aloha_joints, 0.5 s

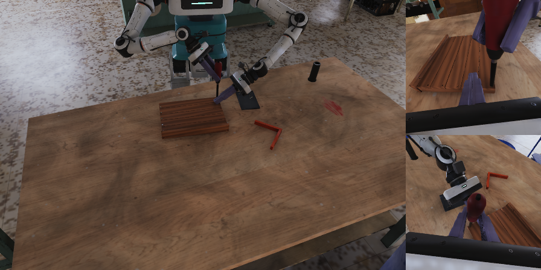R joints 52 31 -67 124 -134 66 -156, 421 58 917, 36 61 -70, 86 -50 0, 29. L joints 68 49 -106 98 -35 17 -86, 465 48 805, 22 -82 -53, -97 -25 0, 0. Torso joints 355. Base. Camera 1592 -123 1693, -71 6 -70, 9 100 0
[1.188, 0.862, -1.849, 1.705, -0.605, 0.293, -1.505, 0.00, 0.909, 0.539, -1.178, 2.162, -2.346, 1.147, -2.726, 0.23, 0.355, 0.000, 0.000, 0.000]

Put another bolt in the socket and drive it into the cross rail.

[1.190, 0.859, -1.854, 1.702, -0.606, 0.295, -1.502, 0.03, 0.899, 0.539, -1.185, 2.153, -2.354, 1.137, -2.729, 0.01, 0.355, 0.000, 0.000, 0.000]
